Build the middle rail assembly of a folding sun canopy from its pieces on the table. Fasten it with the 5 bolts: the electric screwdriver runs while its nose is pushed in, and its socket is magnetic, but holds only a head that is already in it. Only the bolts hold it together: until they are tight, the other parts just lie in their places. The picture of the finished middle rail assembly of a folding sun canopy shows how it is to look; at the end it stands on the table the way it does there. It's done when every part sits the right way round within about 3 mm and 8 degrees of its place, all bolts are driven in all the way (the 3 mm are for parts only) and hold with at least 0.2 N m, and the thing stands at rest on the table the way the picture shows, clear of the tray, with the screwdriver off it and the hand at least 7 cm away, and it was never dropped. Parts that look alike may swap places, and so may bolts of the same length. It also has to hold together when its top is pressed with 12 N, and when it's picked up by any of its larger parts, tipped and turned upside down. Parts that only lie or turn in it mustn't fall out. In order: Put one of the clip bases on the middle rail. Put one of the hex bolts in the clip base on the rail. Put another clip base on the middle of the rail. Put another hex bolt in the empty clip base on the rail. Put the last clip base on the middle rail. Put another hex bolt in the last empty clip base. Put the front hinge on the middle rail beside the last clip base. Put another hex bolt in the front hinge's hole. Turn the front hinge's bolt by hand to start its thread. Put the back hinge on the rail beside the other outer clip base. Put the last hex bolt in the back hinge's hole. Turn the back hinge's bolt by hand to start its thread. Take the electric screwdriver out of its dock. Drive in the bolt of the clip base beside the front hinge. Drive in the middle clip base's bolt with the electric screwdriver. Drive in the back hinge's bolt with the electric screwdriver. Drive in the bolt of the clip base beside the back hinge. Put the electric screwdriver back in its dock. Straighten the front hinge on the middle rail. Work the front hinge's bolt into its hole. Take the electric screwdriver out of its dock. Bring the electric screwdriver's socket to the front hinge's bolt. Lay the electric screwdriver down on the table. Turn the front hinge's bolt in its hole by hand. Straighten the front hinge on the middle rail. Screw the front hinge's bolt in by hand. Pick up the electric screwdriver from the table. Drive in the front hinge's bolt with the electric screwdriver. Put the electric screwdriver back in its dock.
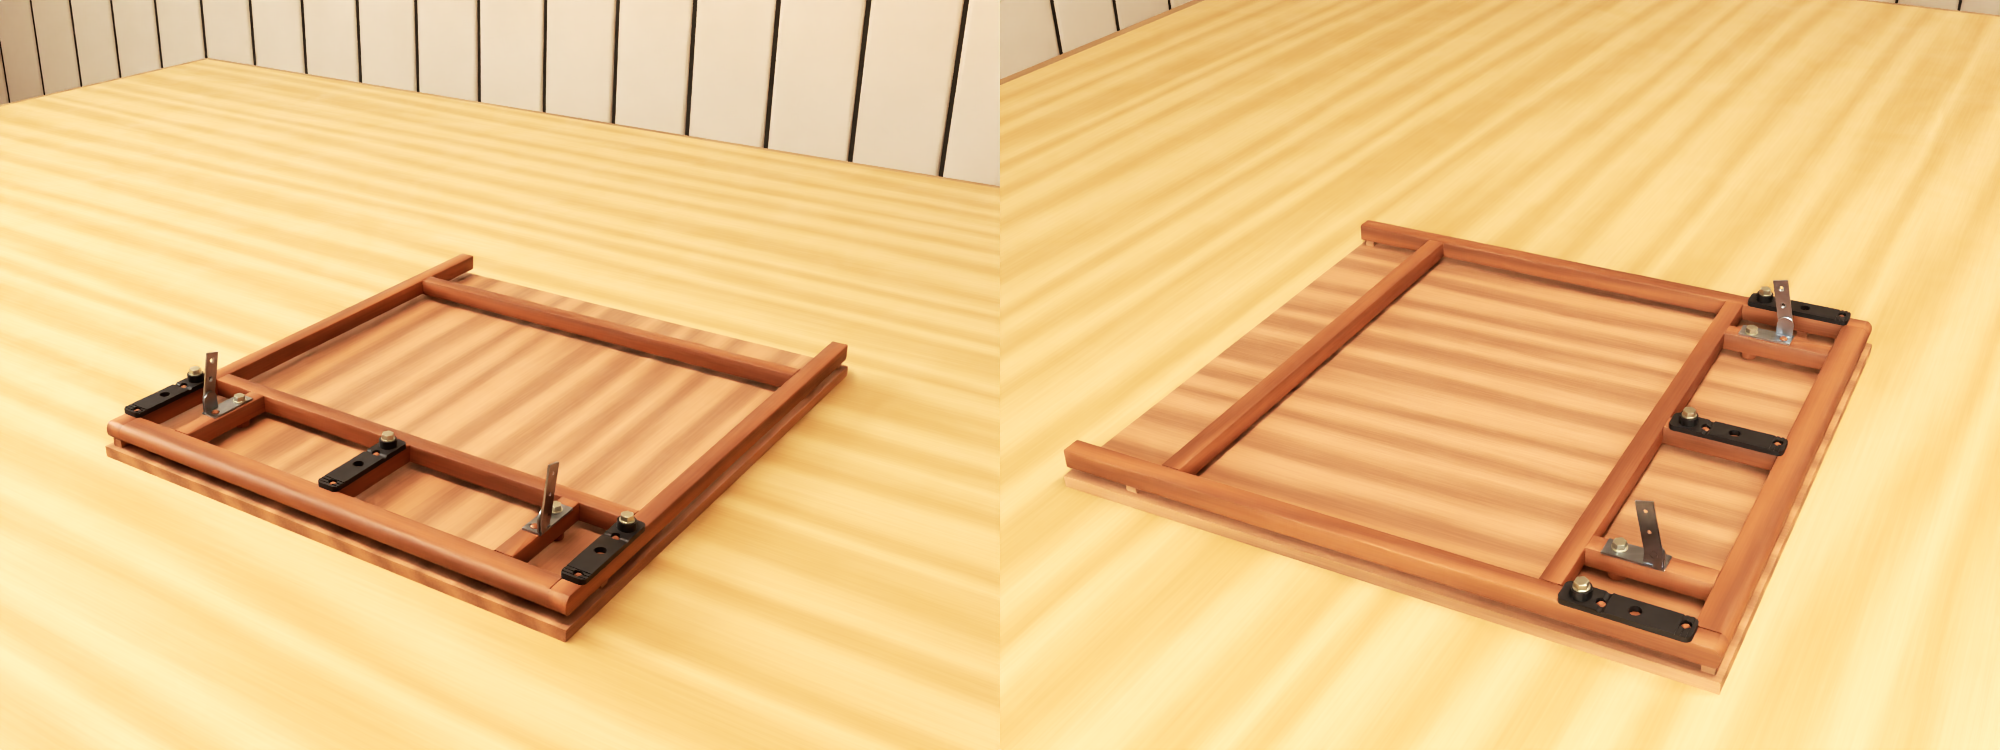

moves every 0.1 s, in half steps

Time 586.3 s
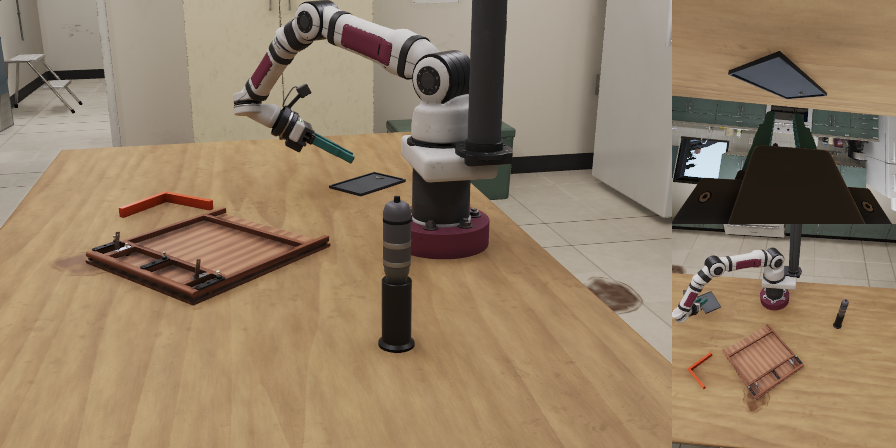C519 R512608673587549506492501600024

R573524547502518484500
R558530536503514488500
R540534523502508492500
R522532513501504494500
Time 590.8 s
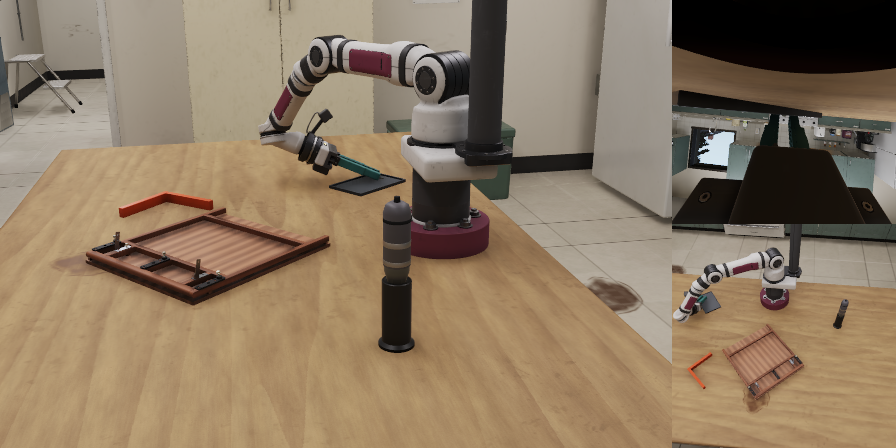C519 R524620681591541504496500600012

R500508500
R500500500
hold
hold
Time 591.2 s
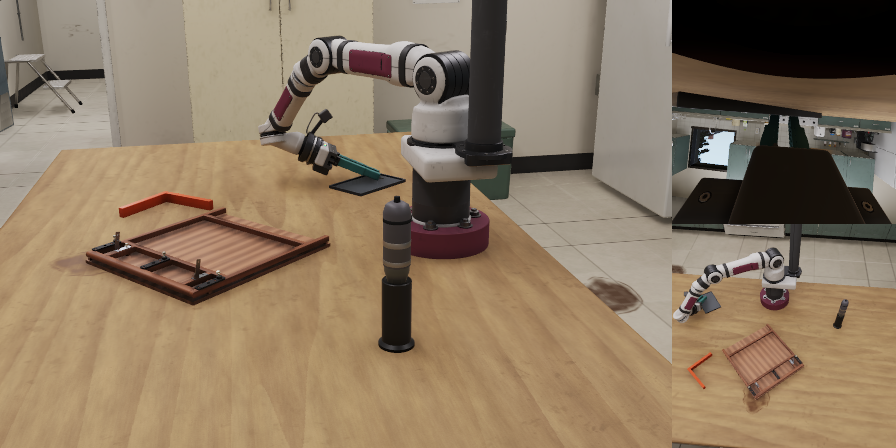C519 R524620681591540504496500600012

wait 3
R500500500500500500496
hold
R500500500500500500496
R500500500500500500497
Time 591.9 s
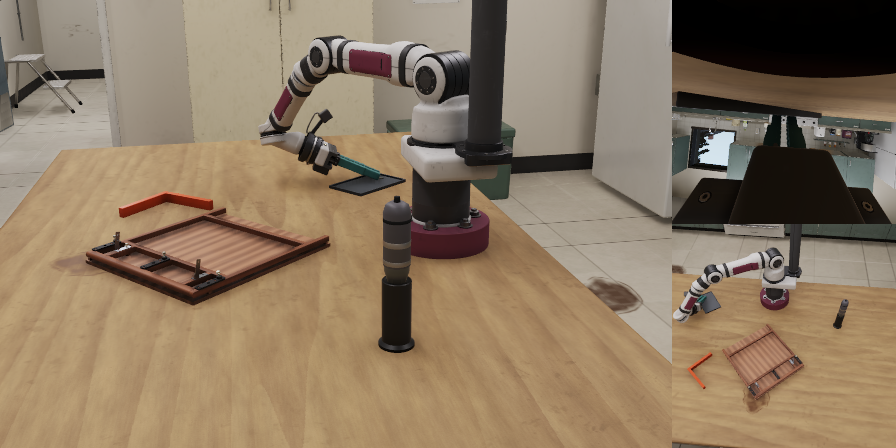C519 R524620681591540504496501600007

hold
hold
hold
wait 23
R500498500
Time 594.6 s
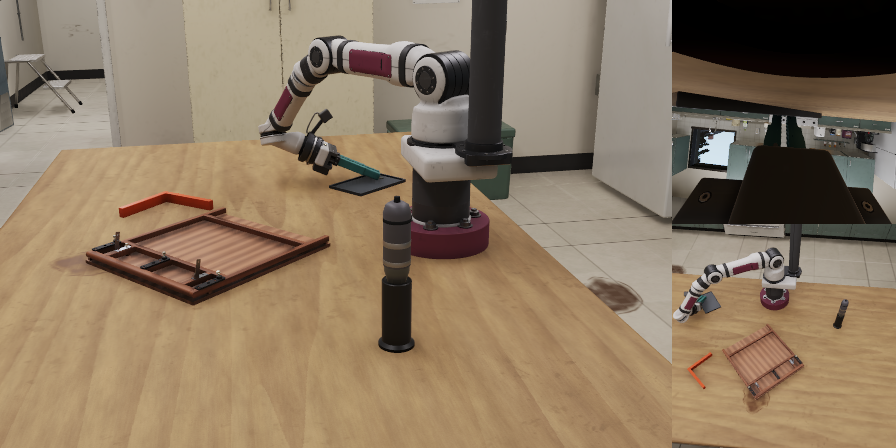C519 R524620681591540504496501600006

R500492500
R500484498
R498476491498498502500
R491470484495496503500
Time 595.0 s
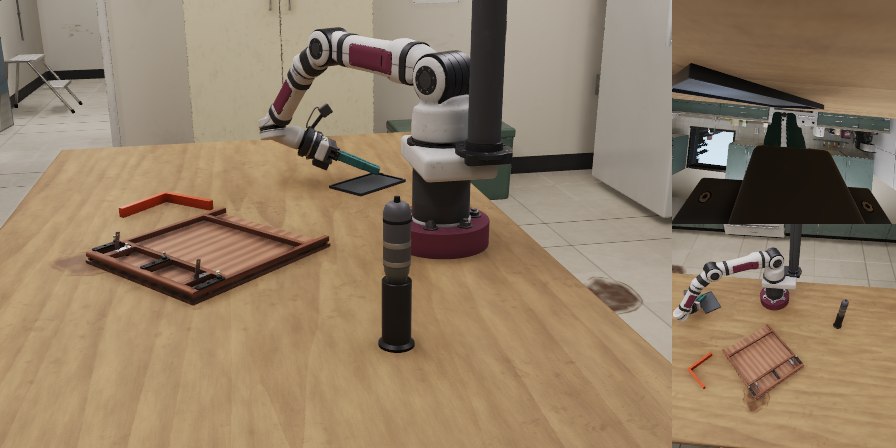C519 R524616680591541505494501600006

R481468467490492508500
R472470451485488513500
R464474432480482518500
R458480416477478519500
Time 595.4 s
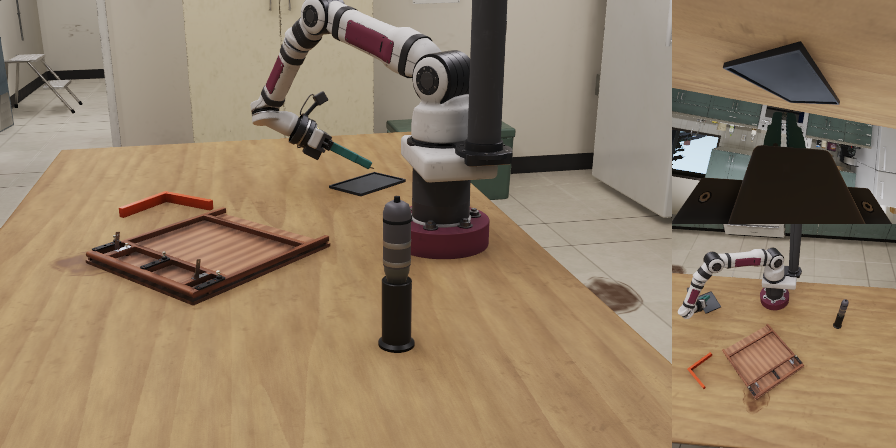C519 R518611668585551509482511598006

R451484407475476521500
R450486403472476522500
R450488403472476524500
R450490403472476524500
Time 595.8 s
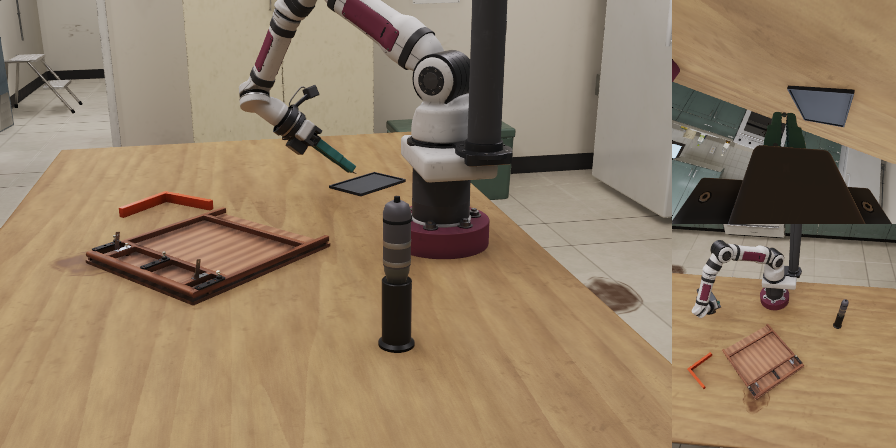C519 R508608649574566514462524589006

R447494402472478524500
R445494401472478524500
R445494401474478525500
R445492399474476525500
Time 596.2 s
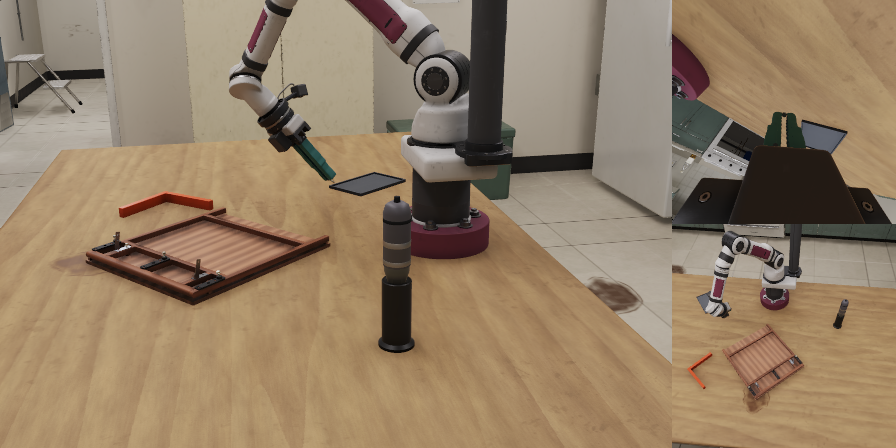C519 R496606629559580513442530576006

R445494401474478523500
R443494401474478523500
R443496399474478525500
R446498395474478525500
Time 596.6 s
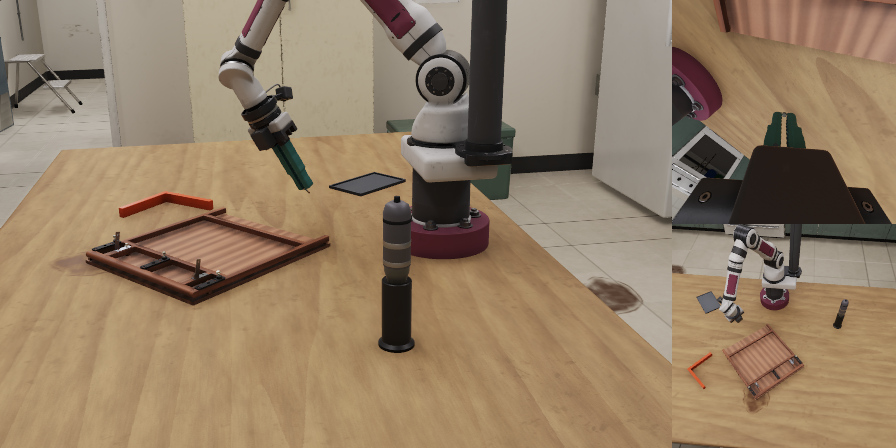C519 R485605608543590508426530560006

R446498395476480523500
R446498395476482523500
R445502399476482523500
R445504401476482525500
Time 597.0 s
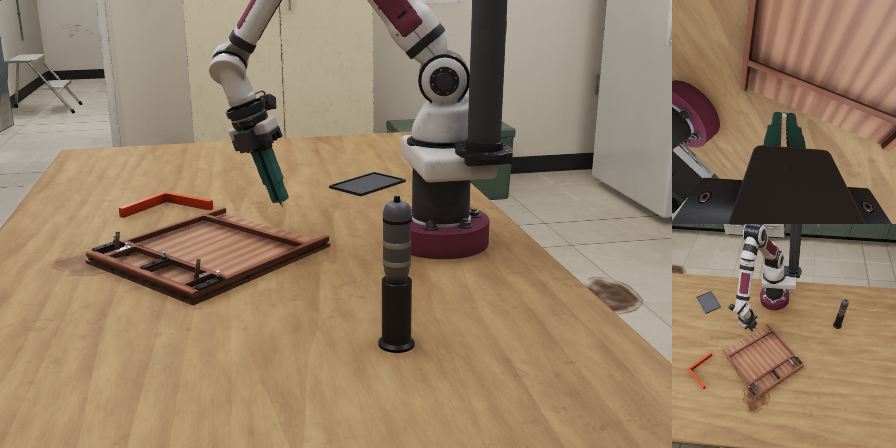C519 R474605587528596500414525544006

R445504399478482526500
R447504400478484524500
R447502398480484524500
R445502397480484524500
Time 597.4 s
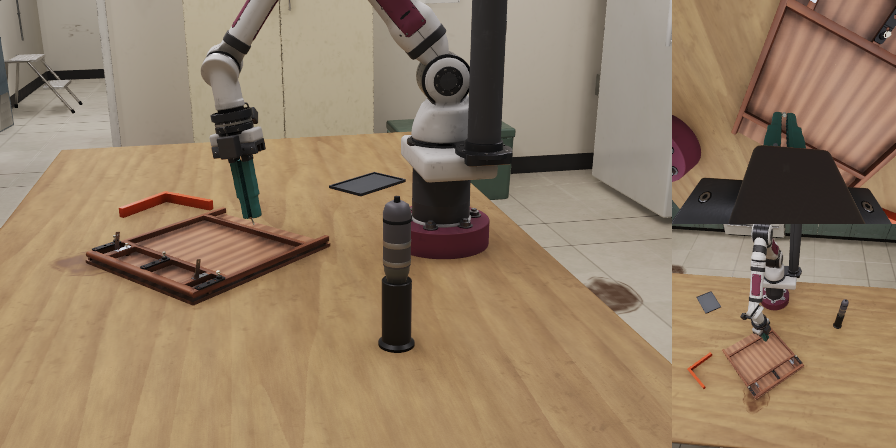C519 R463606566513599490406515530006

R446502395480486524500
R447504398481488522500
R450508403483490521500
R455514410486490517500
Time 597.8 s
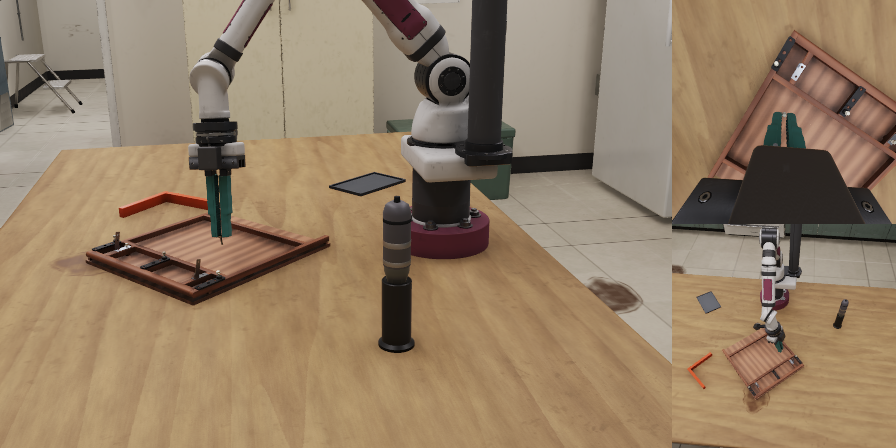C519 R453608546500598480402505521006

R463518428491492514500
R473520449491496510500
R486516470
R493512484
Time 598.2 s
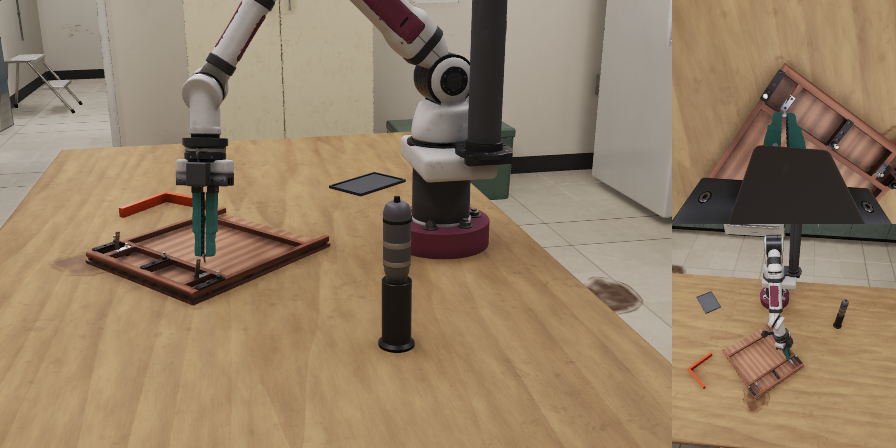C519 R449611537496597476402500518006

R497506495
hold
hold
hold
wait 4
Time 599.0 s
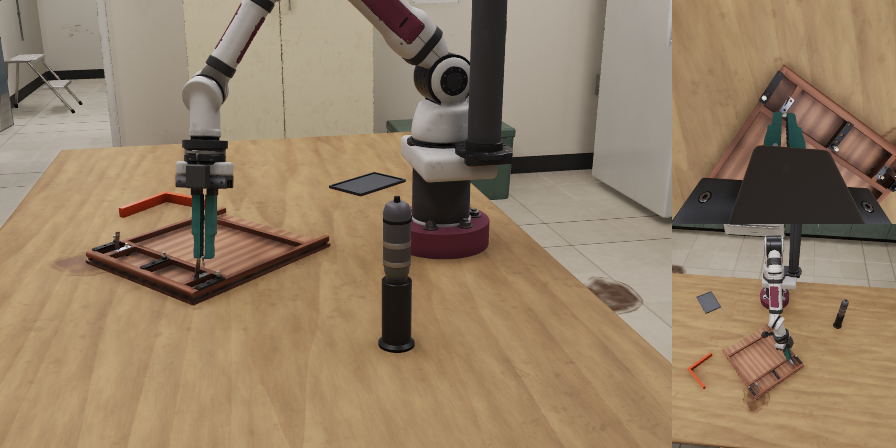C519 R449612537495597476402500518006

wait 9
R500502500
R498504498500500502500
R498508498499500504500
R498510498499500506500
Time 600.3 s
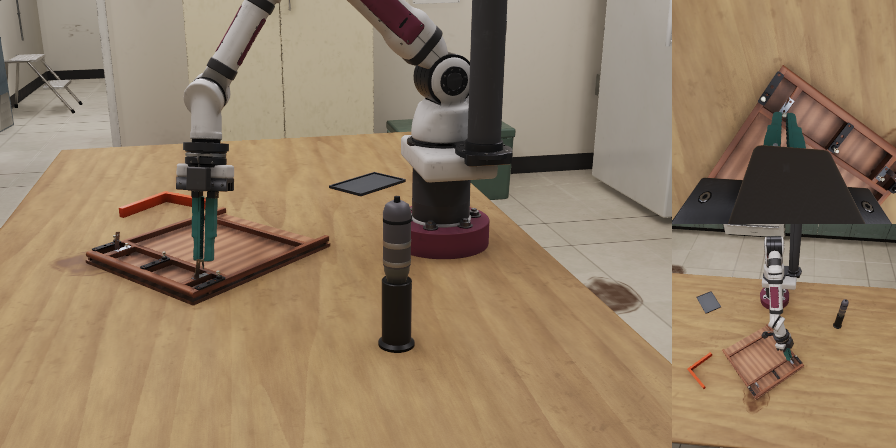C519 R448613536494597475402498518006

R498510498499500506500
R498508498
R498506498
R498504498
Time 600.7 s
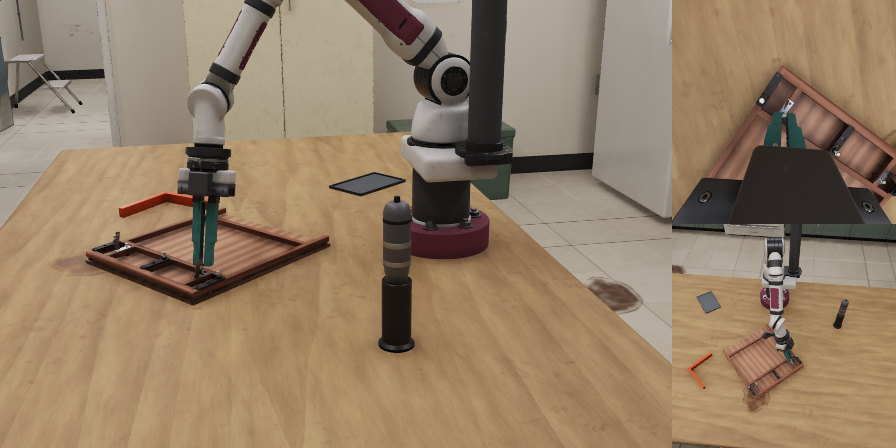C519 R448615536492596475402496518006

hold
hold
R502500500
R502500502
hold
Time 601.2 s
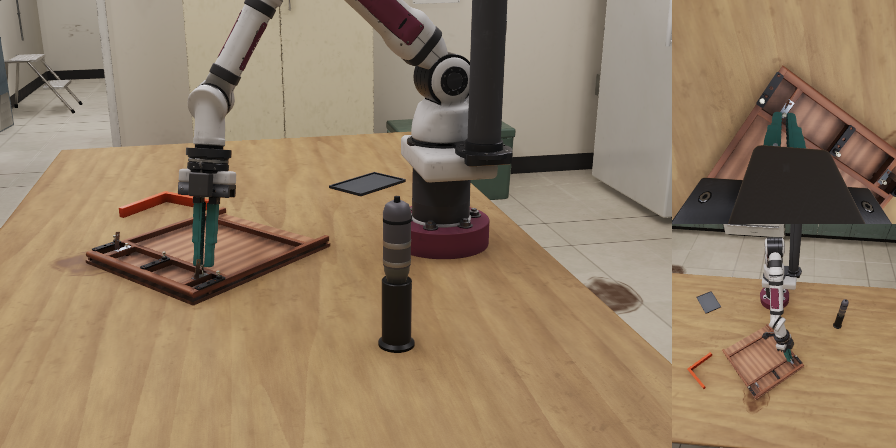C519 R448615536492596475402496518006

R500502500
R500502498
R500502498
R500502500
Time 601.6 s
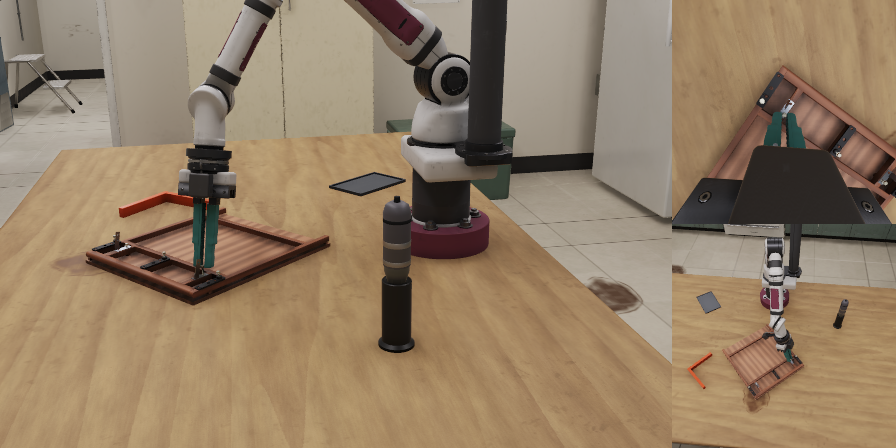C519 R448615536492596475402496518006

hold
R500502500
R500504500
R500504502
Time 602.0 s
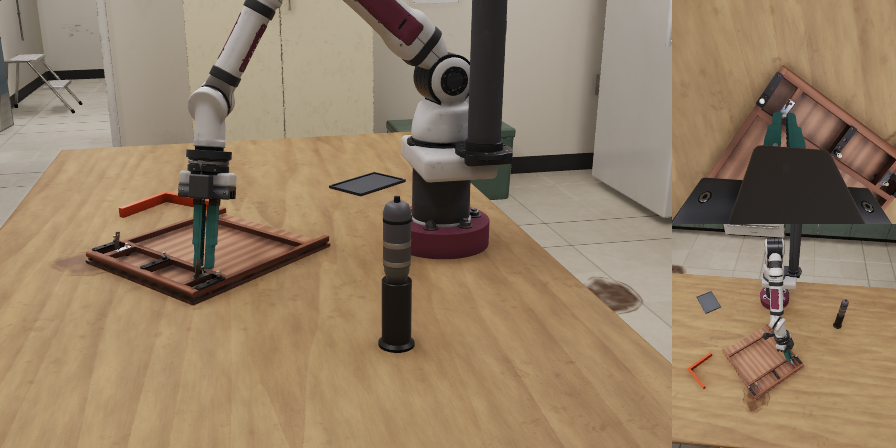C519 R448616536492596475402496518006

R500504502
R500506502
R500508502
R502506502
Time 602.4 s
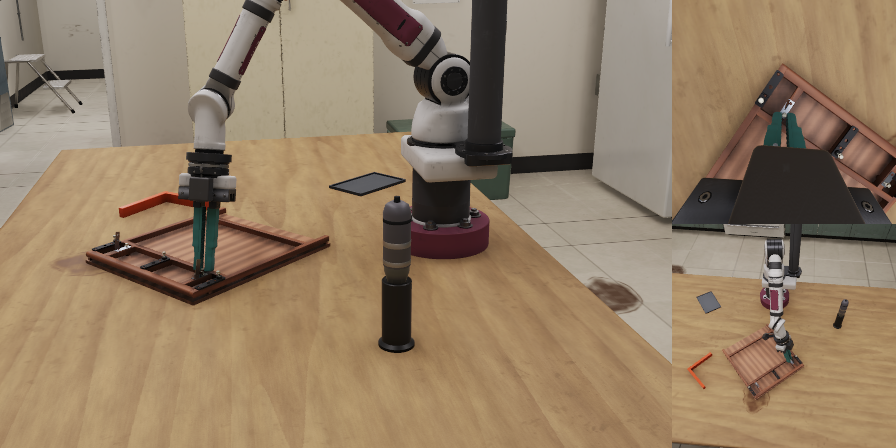C519 R448617536492596475402496518006

hold
R500500500
hold
hold
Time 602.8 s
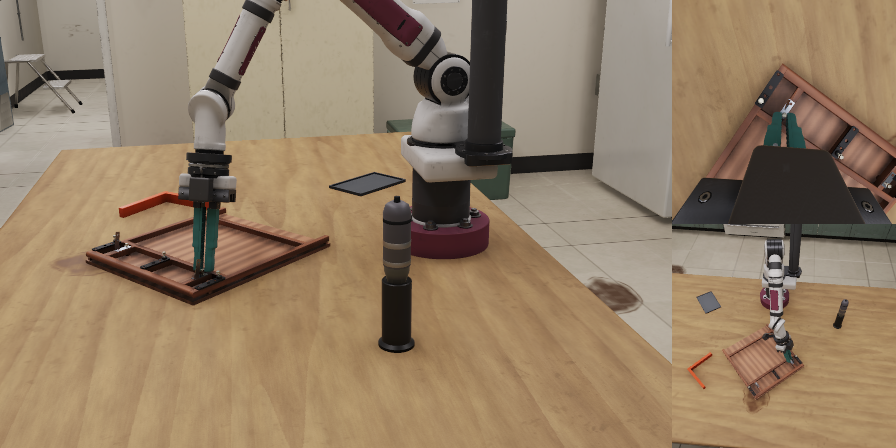C519 R448617536492596475402496518006

hold
hold
hold
hold
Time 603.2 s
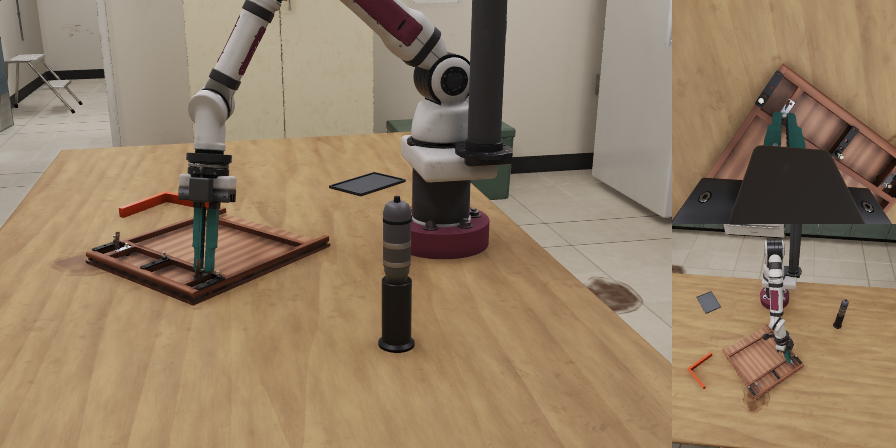C519 R448617536492596475402496518006

hold
hold
hold
hold
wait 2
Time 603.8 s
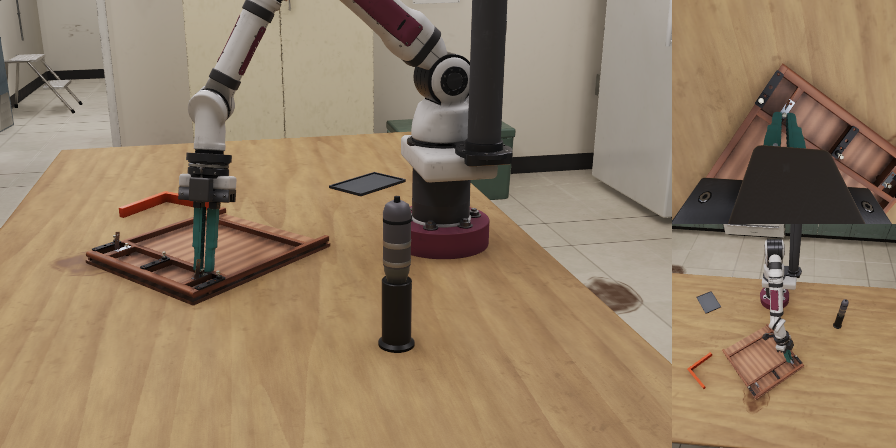C519 R448617536492596475402496518006

R502500502
R502502502
hold
R502504502
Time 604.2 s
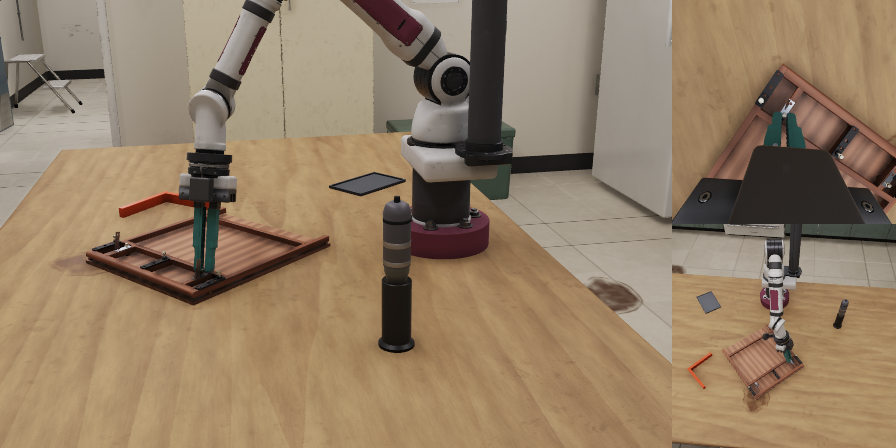C519 R448617536492596474402496518006

hold
hold
hold
hold
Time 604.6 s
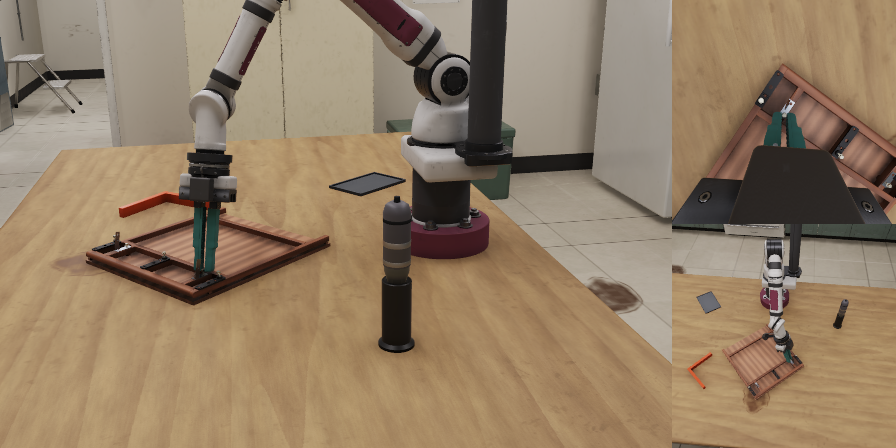C519 R448617536491596474402496518006

hold
hold
hold
hold
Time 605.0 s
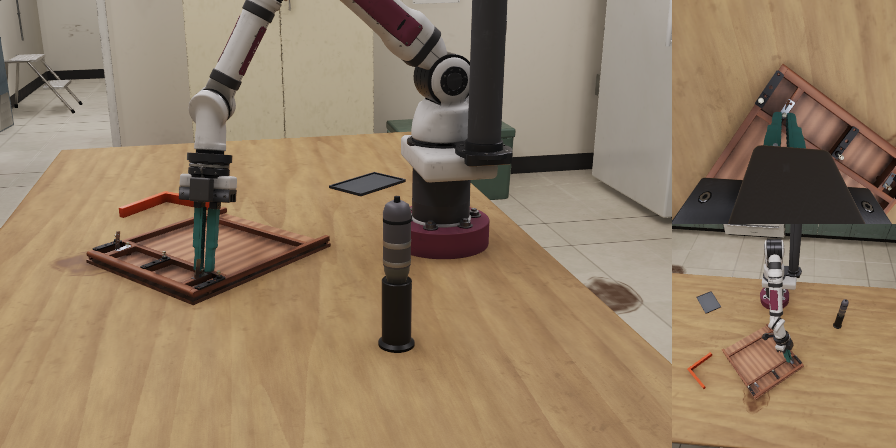C519 R448617536491596474402496519006

hold
hold
hold
hold
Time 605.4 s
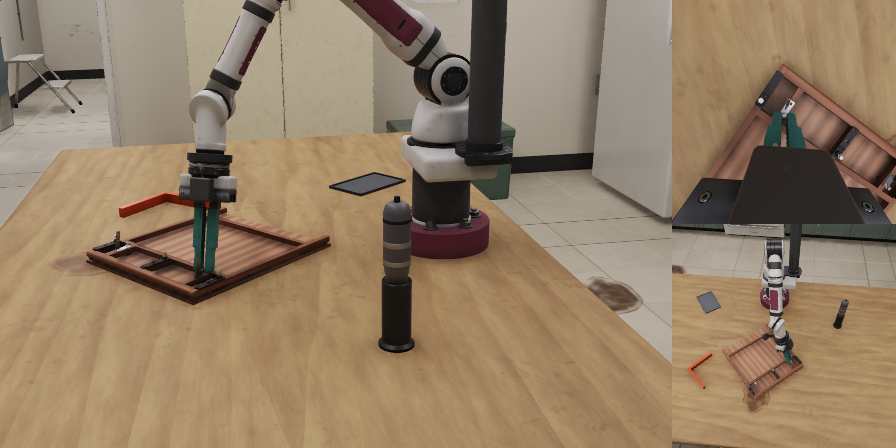C519 R448617536491596474402496519006

hold
hold
R500504500
hold
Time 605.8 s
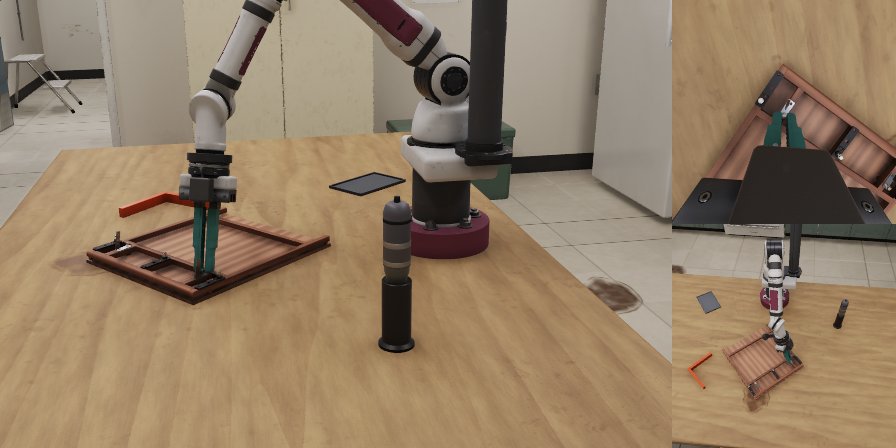C519 R448617536492596474402496518006

R500502498
hold
R502502498
hold
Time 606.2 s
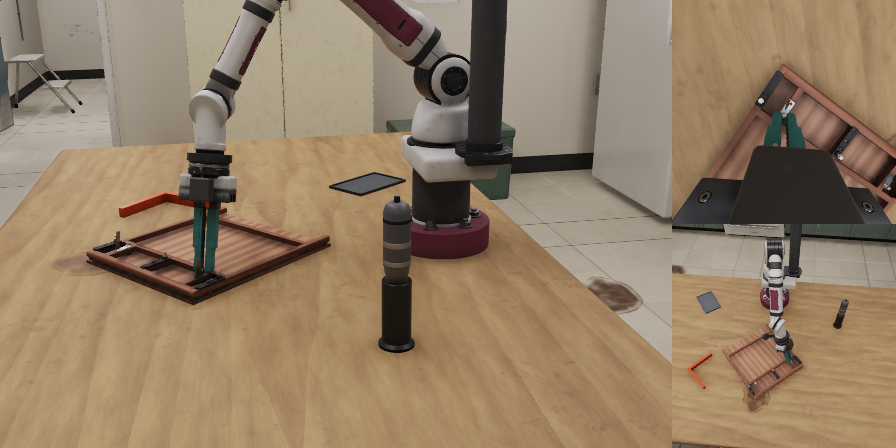C519 R448617536491596475402496518006

R502502500
R500502502
hold
R498502500
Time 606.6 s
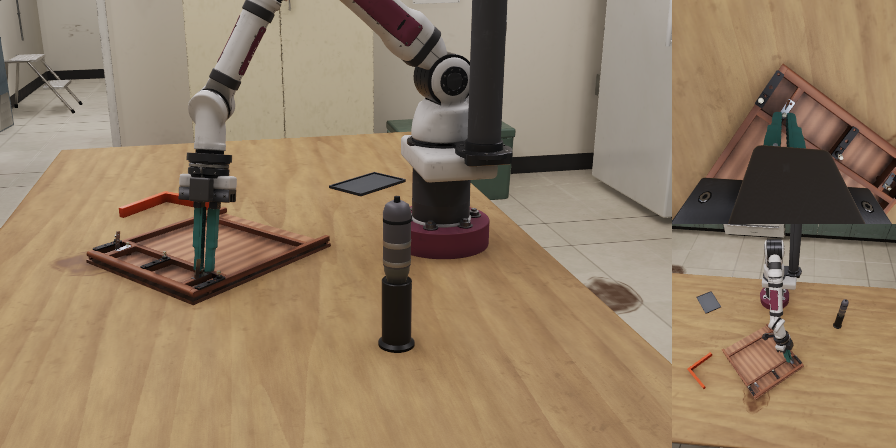C519 R448617536492596474402496518006

hold
R500502500502500500500
hold
hold
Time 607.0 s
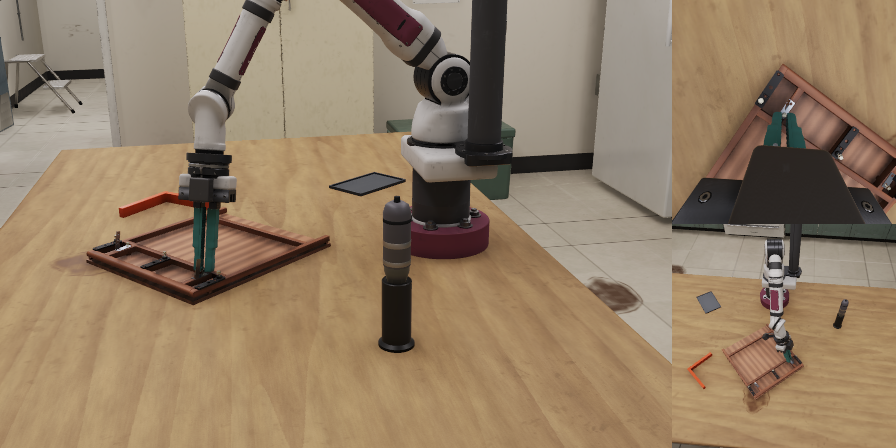C519 R448617536492597475402496518006

hold
hold
hold
hold
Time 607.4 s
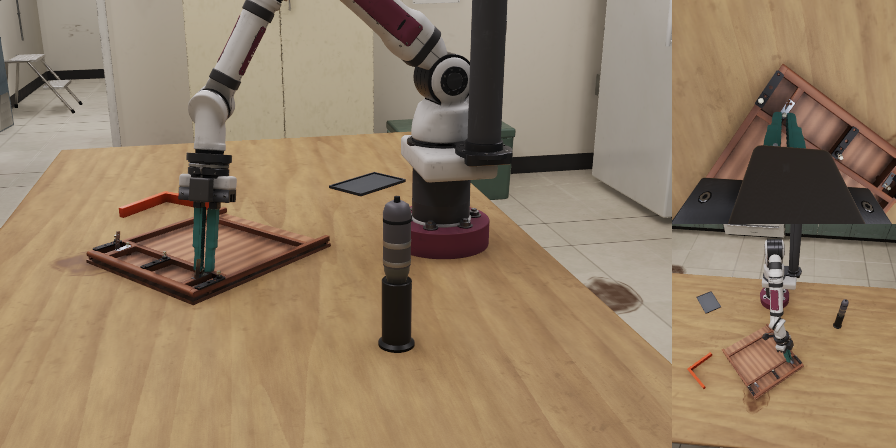C519 R448617536492596475402496518006

hold
hold
hold
hold
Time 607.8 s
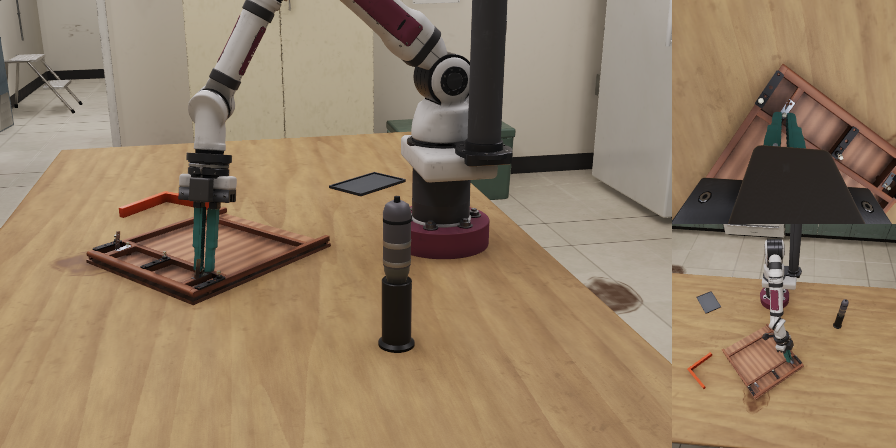C519 R448617536492596475402496518006

hold
hold
hold
hold
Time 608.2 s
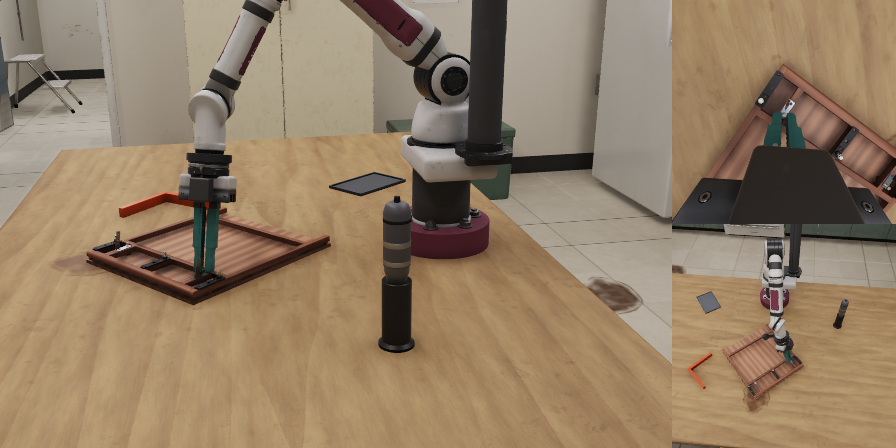C519 R448617536492596475402496518006

hold
hold
R500498498
R500496498
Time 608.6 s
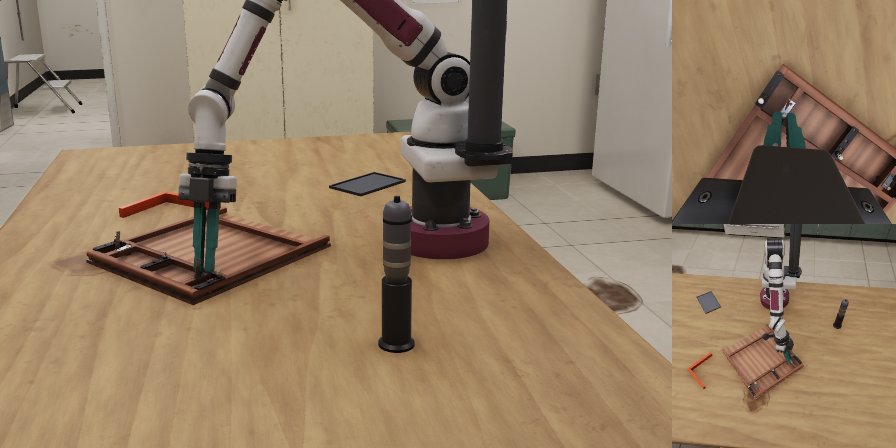C519 R448617536492597475402496518006

hold
R498498500
R498502500
R498504500
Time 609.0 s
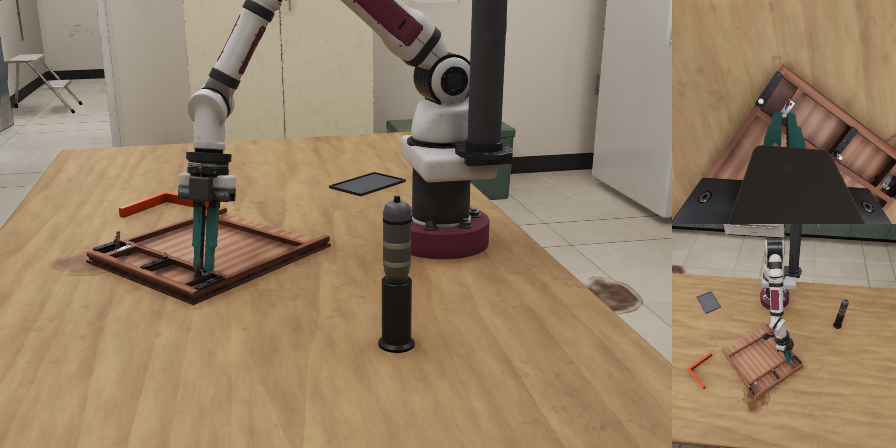C519 R448617536492597475402496518006

R500504498
R500504498
hold
hold
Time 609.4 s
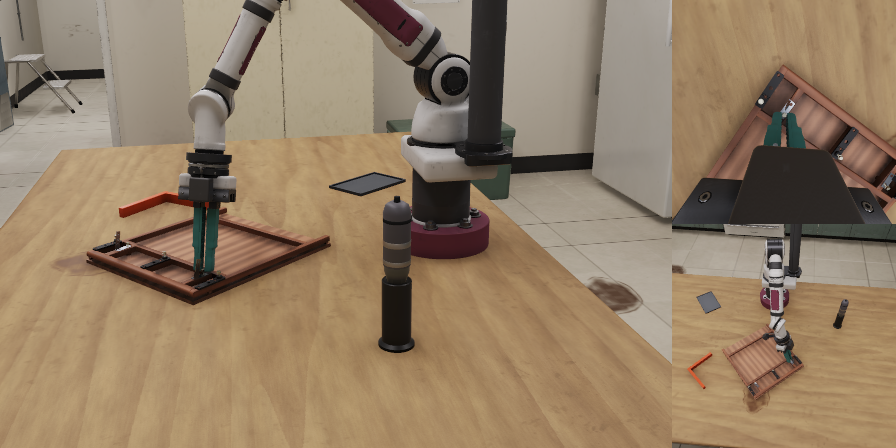C519 R448617536492597475402496518006

hold
hold
hold
hold
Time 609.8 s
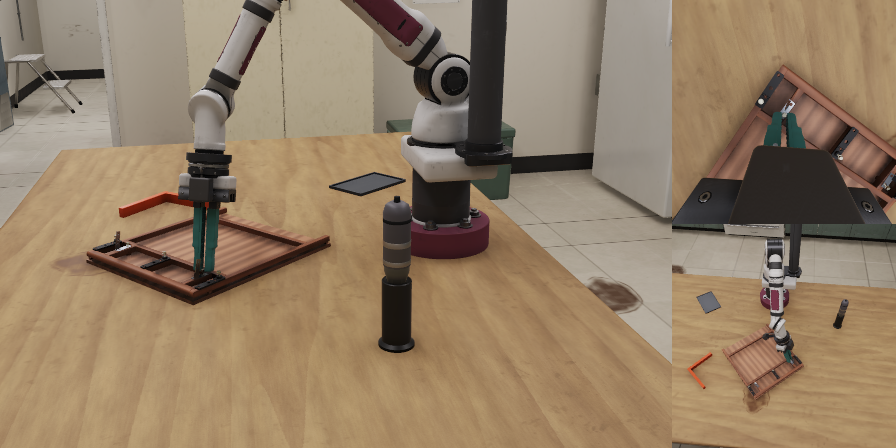C519 R448617536492597475402496518006

hold
hold
hold
hold
